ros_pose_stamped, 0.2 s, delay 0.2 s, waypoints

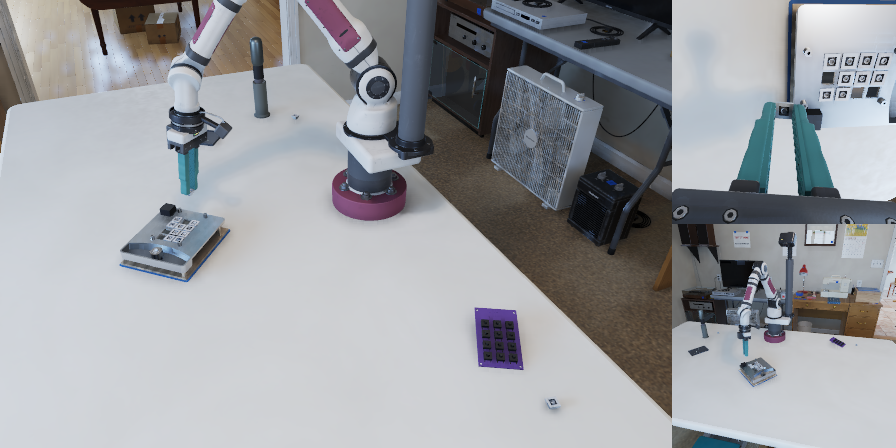R 388 -76 86, 13 -1 -99, 72 69 9, 16. Camera 478 984 721, -30 -75 -59, -93 38 0
pose: {position: {x: 0.3880, y: -0.0762, z: 0.0858}, orientation: {x: 0.392, y: 0.918, z: 0.022, w: 0.061}}
gripper: {position: 0.0163}

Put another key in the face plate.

pose: {position: {x: 0.4082, y: -0.0247, z: 0.0662}, orientation: {x: 0.352, y: 0.933, z: 0.030, w: 0.068}}
gripper: {position: 0.0102}
